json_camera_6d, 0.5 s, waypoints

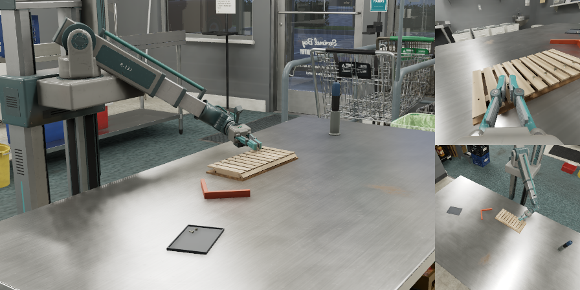R 135 1 2131, 50 38 -78, -87 19 -46, 6. Base. Camera 578, -1 -97 -25
{"arm": {"position": [0.135, 0.001, 2.131], "rotation": [0.028, -0.904, -0.426, -0.866, 0.191, -0.462], "gripper": 0.006}, "base": [0.000, 0.000, 0.000]}

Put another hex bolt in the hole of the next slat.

{"arm": {"position": [0.135, 0.005, 2.130], "rotation": [0.028, -0.904, -0.426, -0.866, 0.191, -0.463], "gripper": 0.006}, "base": [0.000, -0.001, 0.000]}
